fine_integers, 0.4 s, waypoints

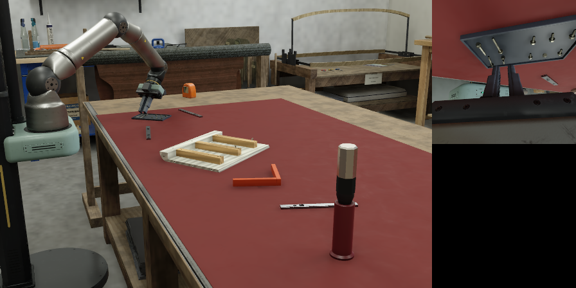R 449 260 35, -48 -46 -75, 70 -72 0, 12. Base. Camera -23 -1872 496, 34 90 -28, 93 -36 -2
44883,26036,3530,25112,10188,-9596,1211,0,0,0

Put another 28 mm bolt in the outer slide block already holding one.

44978,26181,1935,25104,10135,-9662,1211,1,1,0
